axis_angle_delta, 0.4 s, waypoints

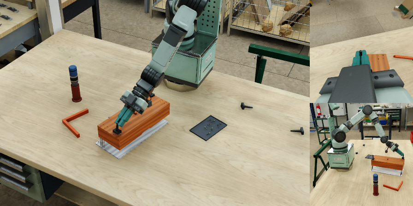R 605 12 174, 78 -23 -59, -16 -97 17, 7. Camera 1664 733 1239, -70 -38 -61, -47 88 0

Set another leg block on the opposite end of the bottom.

position: 0.1 0.0 -0.9; rotation: -0.20 0.86 0.47 1.6; gripper: 0.0
